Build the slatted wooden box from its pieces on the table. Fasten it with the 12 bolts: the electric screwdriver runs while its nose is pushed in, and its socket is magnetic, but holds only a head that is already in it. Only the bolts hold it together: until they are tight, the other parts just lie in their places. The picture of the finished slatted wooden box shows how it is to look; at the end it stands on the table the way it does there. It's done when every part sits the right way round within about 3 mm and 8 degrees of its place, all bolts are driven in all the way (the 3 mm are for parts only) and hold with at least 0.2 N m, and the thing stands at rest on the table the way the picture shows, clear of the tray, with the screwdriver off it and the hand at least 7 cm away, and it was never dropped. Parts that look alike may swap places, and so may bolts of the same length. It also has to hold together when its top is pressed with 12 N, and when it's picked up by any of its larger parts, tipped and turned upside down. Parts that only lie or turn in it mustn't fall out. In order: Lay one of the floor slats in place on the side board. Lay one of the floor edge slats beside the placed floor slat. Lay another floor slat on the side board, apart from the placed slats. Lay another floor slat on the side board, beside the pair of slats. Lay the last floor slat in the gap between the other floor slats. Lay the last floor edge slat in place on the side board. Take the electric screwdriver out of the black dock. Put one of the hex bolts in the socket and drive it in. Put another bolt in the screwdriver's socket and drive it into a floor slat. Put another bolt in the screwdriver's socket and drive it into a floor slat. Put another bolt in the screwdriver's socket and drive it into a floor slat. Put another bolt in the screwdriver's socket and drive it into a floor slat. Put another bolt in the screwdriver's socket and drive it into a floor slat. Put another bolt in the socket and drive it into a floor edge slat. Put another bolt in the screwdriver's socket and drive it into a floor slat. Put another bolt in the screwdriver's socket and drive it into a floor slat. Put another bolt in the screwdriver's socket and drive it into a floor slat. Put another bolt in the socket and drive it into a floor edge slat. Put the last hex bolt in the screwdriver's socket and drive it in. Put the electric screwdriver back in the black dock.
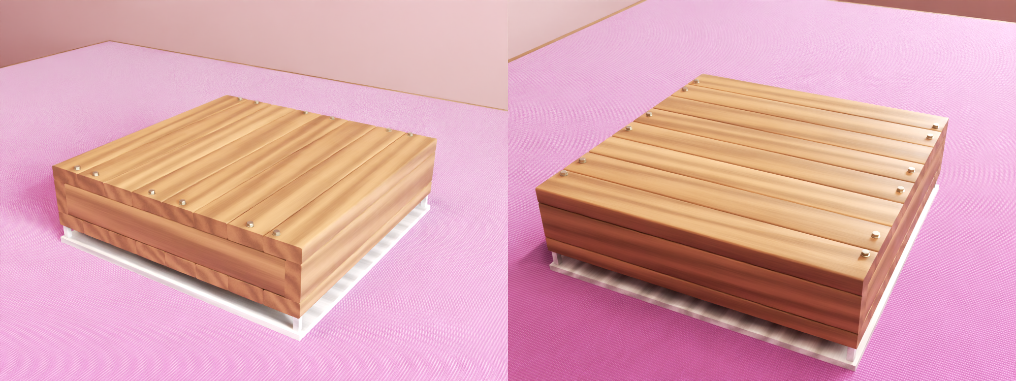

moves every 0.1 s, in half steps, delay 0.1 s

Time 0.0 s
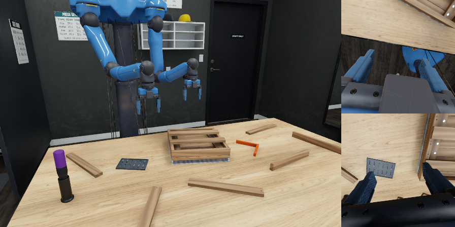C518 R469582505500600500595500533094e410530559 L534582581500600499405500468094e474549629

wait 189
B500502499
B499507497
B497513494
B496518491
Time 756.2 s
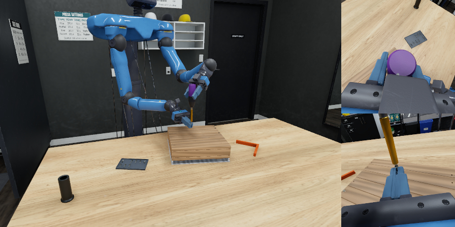C518 R526602506550526418415500448002e423581586 L522561502448564443427501568041e519545604

L499504502
hold
L500500500500494500500
L503500500500486500500
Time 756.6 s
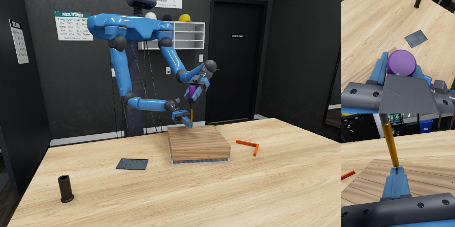C518 R526602506550526418415500448002e423581586 L522562501449564443426501567041e518546604

L503498500499482502500
L503498500499482502500
L501498498498482499500
L501496498500482500500
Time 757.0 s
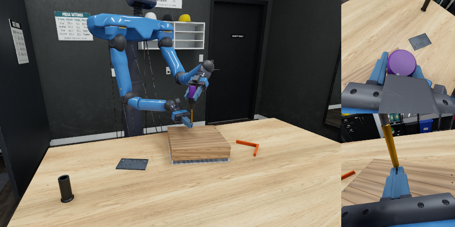C518 R526602506550526418415500448002e423581586 L523563501456564437418501557041e516551607

L501494498500486500500
hold
hold
hold
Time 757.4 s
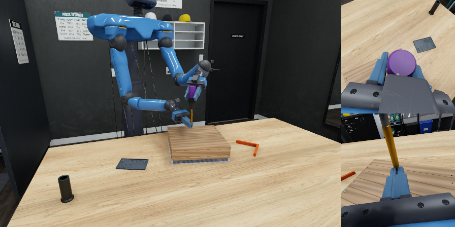C518 R526601506550526418415500448002e423581586 L523563501462564434414501550041e515552608

hold
R499500502
L499496502
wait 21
R500500500500500500515
R500500500500500500510
hold
hold
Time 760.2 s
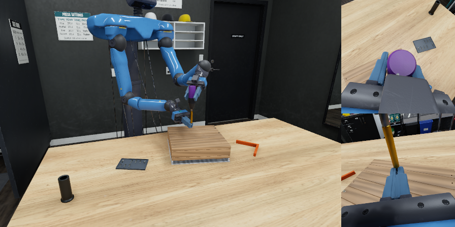C518 R526602506550526418415500448006e423581586 L523562501462564433414501550041e515552608

hold
hold
R497498503 L500496503
R494500511 L502490501
R486500517502500501500 L504484501
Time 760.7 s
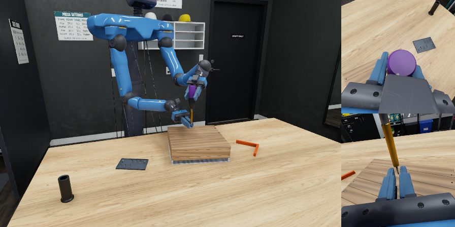C518 R526602507550526418415500448012e423581586 L524562501462564433414501550041e515552608

R472500519506502502500 L516482503500496500500
R456500513512506504500 L533488506500492500500
R434504499524512509500 L558500511498486499500
R419506483534516512500 L578512514498482499500
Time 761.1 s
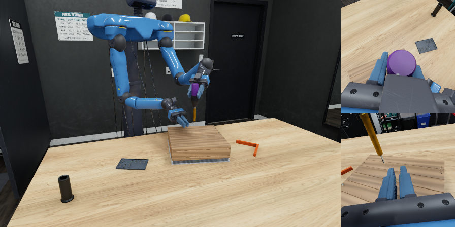C518 R513603508543540419411503454012e416581589 L533561502467564430410501543041e517551608

R411510470542516515500 L591526517500480500500
R406516463546518516500 L600536519500476500500
R404518464546520516500 L602538520500476500500
R401520464547520518500 L597536519500476500500
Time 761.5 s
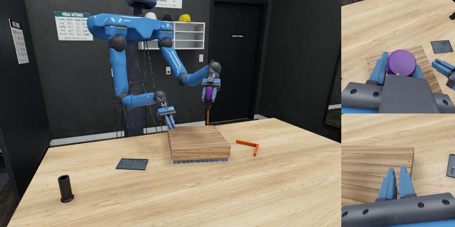C518 R496606502529566431406506465012e415581589 L553568505478564426404501529041e523552613

R399526465546518519500 L586532515500478500500
R399530465545520518500 L567530513500484500500
R398536464546522519500 L544528509500490500500
R398538464547520518500 L523522506500494500500
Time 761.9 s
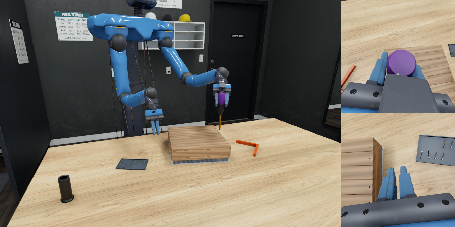C518 R474613495511589456402502481012e419581582 L568575508487563424402501517041e528551615

R401542467547520518500 L509514502501496498500
R404544469545520518500 L500506500
R403546471545520518500 L497500500500500500500
R406548473543518517500
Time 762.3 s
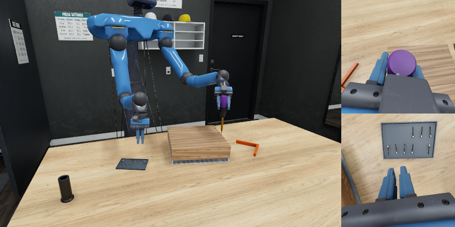C518 R452623488495599489400495495012e423577566 L569578508489564424401501516041e528552615

R418548475539516516500 L499498502
R431548478533514513500
R450544486522510510500
R468536492512506507500
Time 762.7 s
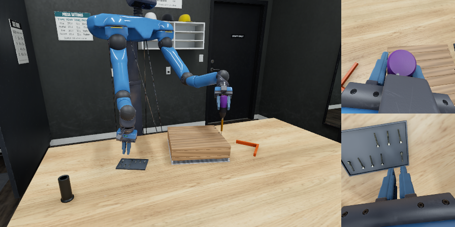C518 R437634483486598516401486502012e423572551 L569578508488564424401501516041e528552615

R485524496
R497514500
hold
hold
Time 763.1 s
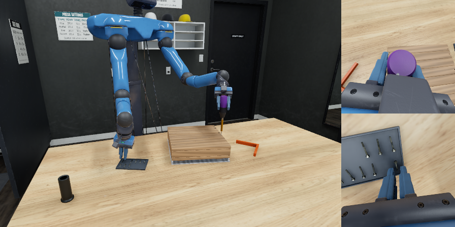C518 R436638483485597518401484503012e423571549 L569578508488564424401501516041e528552615

hold
hold
hold
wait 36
R499502502 L499498502
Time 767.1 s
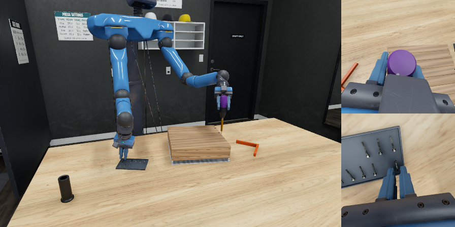C518 R436637483485597517401484503012e423571549 L569578508488564424401501516041e528552615

R499504502 L497500500
R499506502 L498504499
R498510499 L498506499
R498510499 L499504502
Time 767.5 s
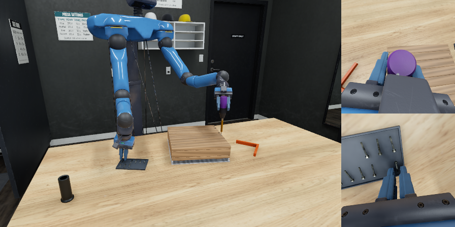C518 R435639483485597517401484503012e423571549 L569579508488564424401501516041e528552615

R503508500 L499502502
R504504501 L499504502
R504502501
R507500501
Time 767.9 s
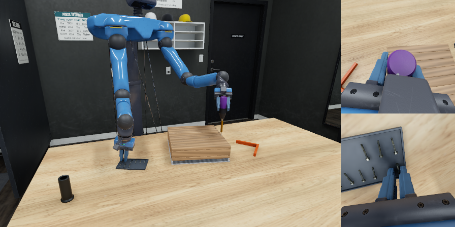C518 R436640483485597517401484503012e424570549 L569579508489564424401501516041e528552615

R507500501501500498500
R506502499501500493500
R503502500500500487500
R500502500500500484500
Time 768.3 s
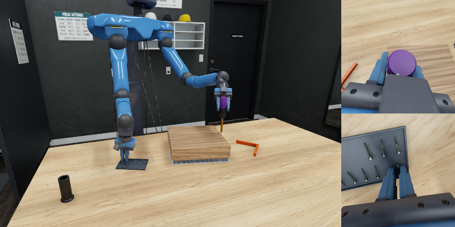C518 R437641483490598518401489503012e423570549 L569579508489564424401501516041e528552615

R500502500500500484500
R500502500500500487500
R500502500499500492500
R498502499499500494500
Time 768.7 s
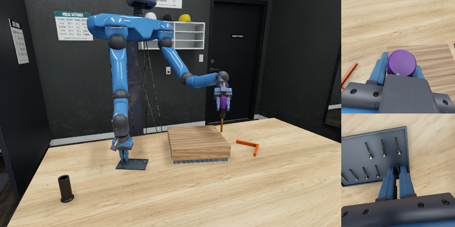C518 R437641483500599517400499503012e421571550 L569579508489564424401501516041e528552615

hold
hold
hold
hold
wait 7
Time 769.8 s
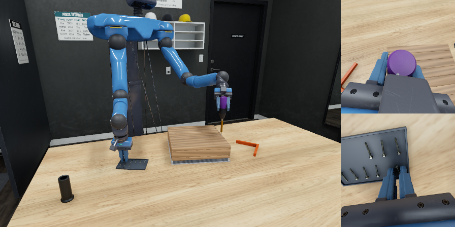C518 R437641483501599517400500503012e421571550 L569579508489564424401501516041e528552615

hold
hold
hold
hold
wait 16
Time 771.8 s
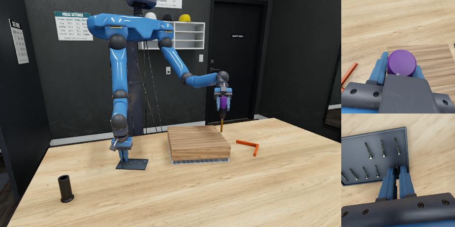C518 R437641483501599517400500503012e421571550 L569580508488564424401501516041e528552615

L501498498
L500488500
L500484500
L500488500
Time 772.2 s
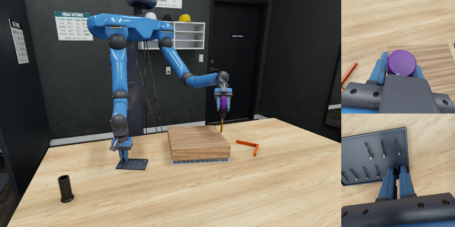C518 R437641483501599517400500503012e421571550 L569579508488564424401501516041e528552615

L500494503
L500500503
hold
L500502500
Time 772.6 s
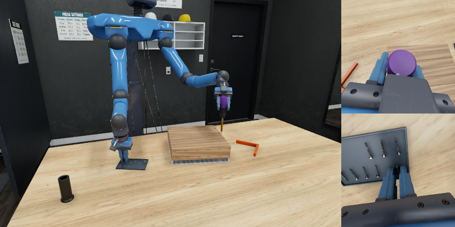C518 R437641483500599517400500503012e421571550 L569579508488564424401501516041e528552615

L497504500
L497504500
hold
L500504500
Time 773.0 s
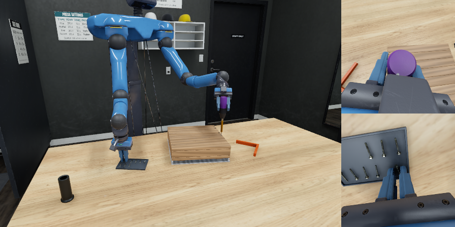C518 R437641483501599517400500503012e421571550 L569579508489564424401501516041e528552615

L500504500
hold
hold
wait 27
L500498500
